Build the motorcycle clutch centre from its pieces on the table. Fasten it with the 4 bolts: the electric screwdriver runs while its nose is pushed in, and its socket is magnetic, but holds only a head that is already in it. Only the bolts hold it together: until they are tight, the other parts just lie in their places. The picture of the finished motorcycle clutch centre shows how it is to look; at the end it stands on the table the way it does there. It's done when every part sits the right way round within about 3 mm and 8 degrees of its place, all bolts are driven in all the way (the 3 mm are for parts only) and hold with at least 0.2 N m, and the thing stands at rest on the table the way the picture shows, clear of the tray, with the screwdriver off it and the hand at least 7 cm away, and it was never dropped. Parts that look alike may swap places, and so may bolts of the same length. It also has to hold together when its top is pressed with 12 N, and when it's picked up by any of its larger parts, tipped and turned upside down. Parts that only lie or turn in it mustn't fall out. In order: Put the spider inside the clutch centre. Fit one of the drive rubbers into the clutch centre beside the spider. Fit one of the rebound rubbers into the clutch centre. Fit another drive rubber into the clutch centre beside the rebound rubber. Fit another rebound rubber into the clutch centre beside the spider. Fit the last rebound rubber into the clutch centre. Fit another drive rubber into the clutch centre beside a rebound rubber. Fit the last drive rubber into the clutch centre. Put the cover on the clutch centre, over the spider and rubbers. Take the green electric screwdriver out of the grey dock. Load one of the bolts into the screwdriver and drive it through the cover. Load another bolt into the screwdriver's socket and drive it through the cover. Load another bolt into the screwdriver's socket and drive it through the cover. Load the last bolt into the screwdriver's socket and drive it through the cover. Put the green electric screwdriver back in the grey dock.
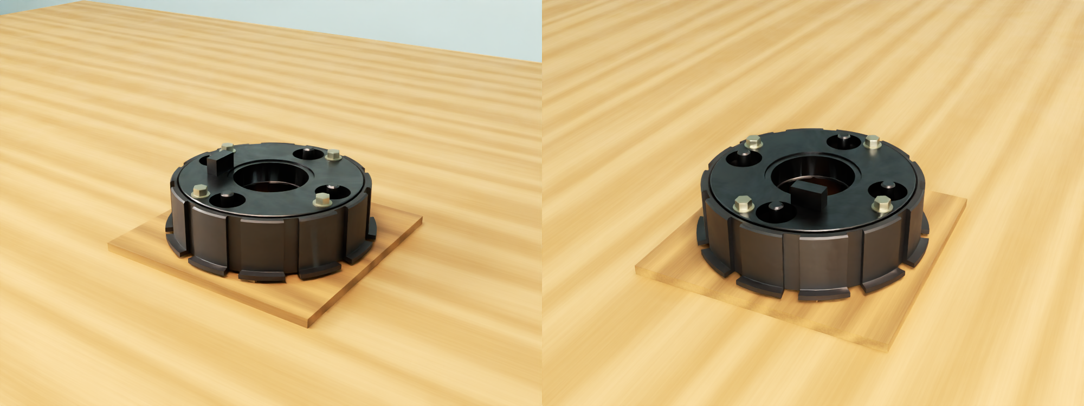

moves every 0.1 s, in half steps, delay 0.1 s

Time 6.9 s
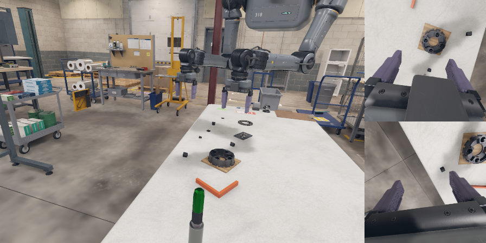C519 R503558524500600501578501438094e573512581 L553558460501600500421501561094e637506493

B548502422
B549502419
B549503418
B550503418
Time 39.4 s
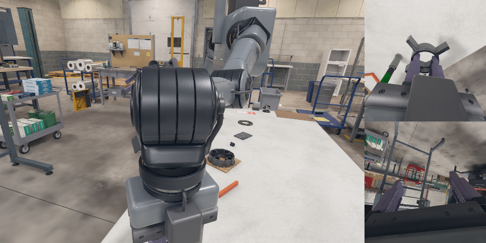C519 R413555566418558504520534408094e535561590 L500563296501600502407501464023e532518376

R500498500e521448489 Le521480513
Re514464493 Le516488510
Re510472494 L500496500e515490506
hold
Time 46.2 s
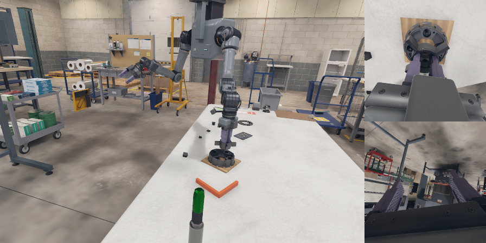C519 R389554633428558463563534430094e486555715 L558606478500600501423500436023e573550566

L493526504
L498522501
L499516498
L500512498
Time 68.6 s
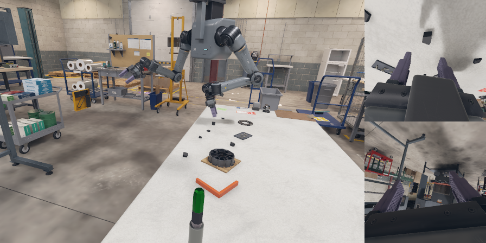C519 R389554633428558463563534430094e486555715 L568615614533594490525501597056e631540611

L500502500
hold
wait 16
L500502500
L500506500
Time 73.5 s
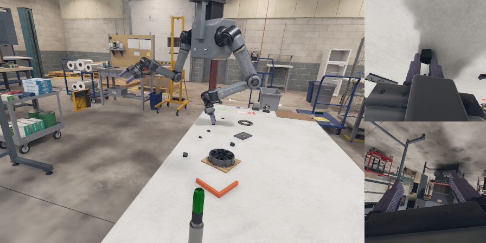C519 R389554633428558463563534430094e486555715 L568629614534594491524501597021e625544600

hold
L500496500
L500490500500500500490
L500480500
L500468500
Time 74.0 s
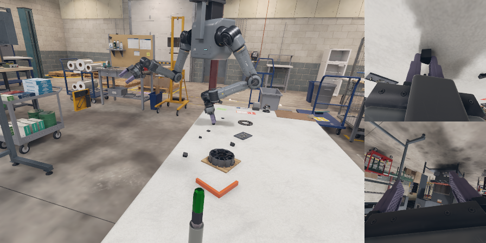C519 R389554633428558463563534430094e486555715 L568628614534594491524501597020e625544601

L500456500
L500448500e519486548
L500448500
L500454500
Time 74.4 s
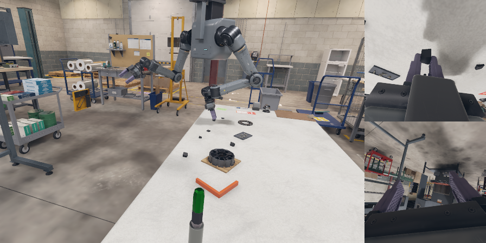C519 R389555633428558463563534430094e486555715 L568619614534594491524500597020e629541609

L500464500
L500478500
L500488500
hold
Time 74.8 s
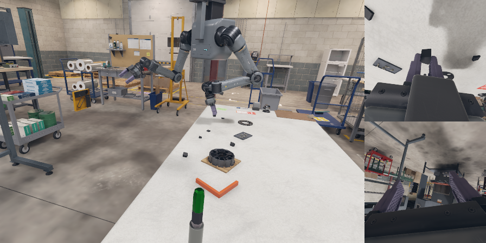C519 R389554633428558463563534430094e486555715 L568611614534594491524501597020e632539615

hold
L500500500
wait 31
L499500496500502500500
L496500483501504502500e496500507
L496498466501508502500
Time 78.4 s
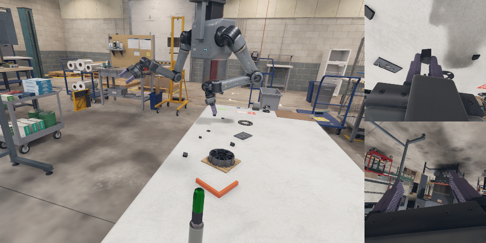C519 R389554633428558463563534430094e486555715 L568611613534594491526501597020e631539616

L499500452501514502500
L501500434501520502500
L501498416501526504500
L500496405503530505500
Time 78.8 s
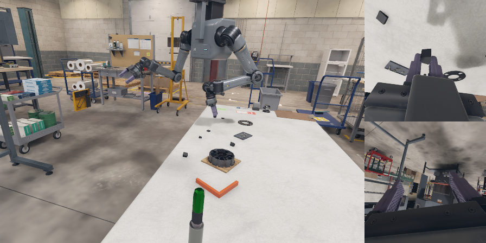C519 R389554633428558463563534430094e486555715 L567611603531594489535500594020e632538616

L500494397503532505500
L500494397501532504500
L500494395499532504500
L500496395499532504500
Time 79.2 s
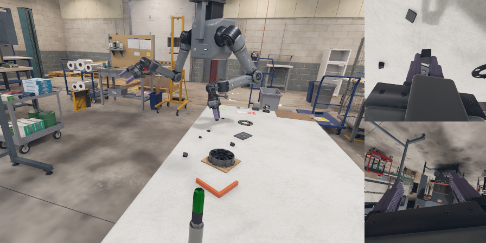C519 R389554633428558463563534430094e486555715 L567610579524596484558499581020e629540619

L500498397501534504500
L498500397500534502500
L495498398498532501500
L498496395498532501500
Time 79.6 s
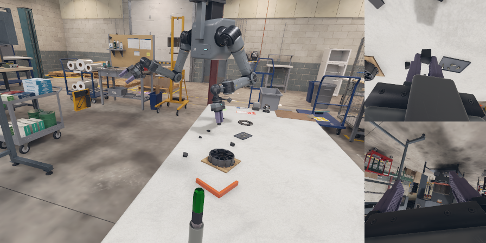C519 R389554633428558463563534430094e486555715 L567610556517596479577500564020e620546618

L500496397500532502500
L502496398498532501500
L502496396496532501500
L505494392496532499500e495506410
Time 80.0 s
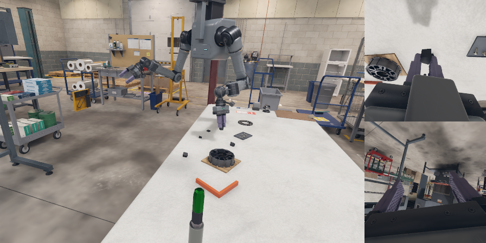C519 R389554633427558463563534430094e486555715 L567609536511596475589502546020e612551612

L502494396496532499500
L499494399496532499500
L503496400496532501500
L504496398496532501500e529464414
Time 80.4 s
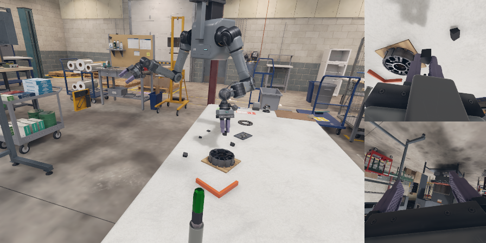C519 R389554633428558463563534430094e486555715 L567608513505596471597502523020e614550591

L504498396494532499500
L501498400494532499500
L502498406494530501500e506466433
L501500418494526501500
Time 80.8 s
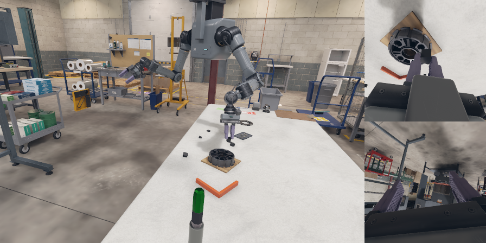C519 R389554633428558463563534430094e486555715 L568608490498595467600502499020e619541572

L499508436494520499500
L498514456496514499500
L499520477498508500500
L500522490498504500500
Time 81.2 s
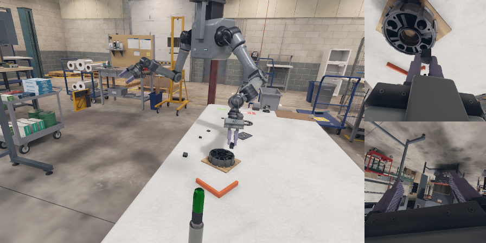C519 R389554633428558463563534430094e486555715 L567609475493593465598501482020e618536561

L500524498
L500522500
L501520502
L502516500
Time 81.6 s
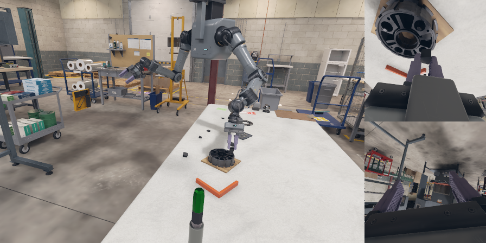C519 R389554633428558463563534430094e486555715 L568614474493593464598500481020e617536561

L500510502
L500504500
L500502500
hold
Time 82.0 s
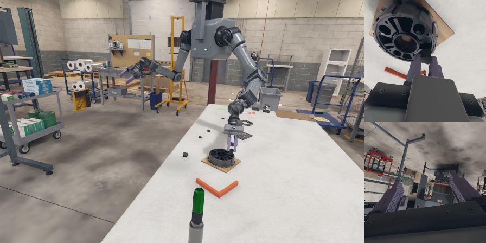C519 R389554633428558463563534430094e486555715 L568616474493593464598500481020e617536561

hold
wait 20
L500502500503500503500
L500504500511500505500e483506492
L500506500517500508500
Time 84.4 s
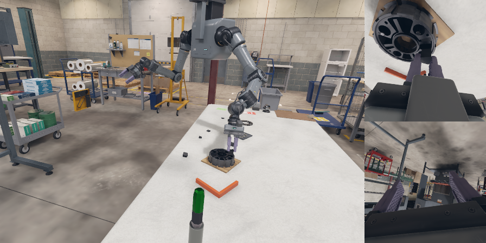C519 R389554633428558463563534430094e486555715 L568617474492593465598501481020e617536561

L498508500522500511500
L500508500519500509500
L500506500511500505500
L501508502
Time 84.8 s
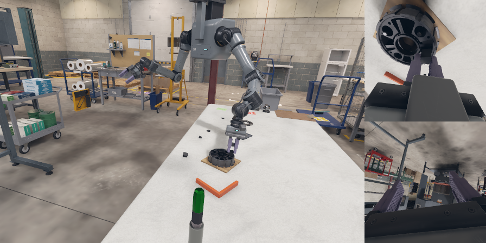C519 R389554632428558463563534430094e486555715 L568618474485597479598511482020e611536555

L500508500
L500504498
L501500496
L503502497498502500500
